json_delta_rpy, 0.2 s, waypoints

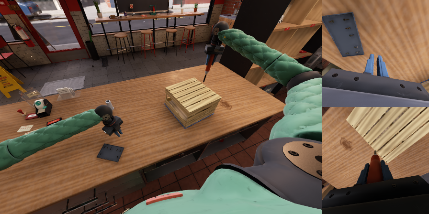R 768 -662 1130, 0 0 -100, 36 93 1, 30. L 604 77 850, -7 -14 -99, 61 -79 6, 10. Base. Head -21 46. Camera 139 -33 1522, 64 -25 -72, -36 -93 0

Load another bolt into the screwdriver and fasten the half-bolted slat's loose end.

{"right": {"position": {"x": -0.2, "y": -0.3, "z": 0.9}, "grip": 0.19}, "left": {"position": {"x": -10.6, "y": 33.0, "z": -13.1}, "rotation": {"roll": 2.0, "pitch": -3.3, "yaw": -22.6}}}
